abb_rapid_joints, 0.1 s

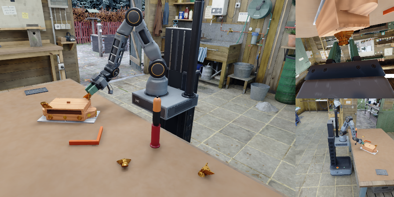R joints 45 21 141 124 47 18, 421 -195 136, 85 1 -52, -1 100 1, 27. Torso joints 458. Base. Camera 922 816 549, -64 -66 -39, -73 69 3
MoveAbsJ [44.7,20.5,141.3,123.9,46.7,18.4], vmax, fine, tool0;
g_MoveTo 26.9;
Set_torso [458.1];
Set_base [0.0,0.0,0.0];

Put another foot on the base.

MoveAbsJ [44.9,21.0,141.2,124.0,46.6,18.8], vmax, fine, tool0;
g_MoveTo 17.7;
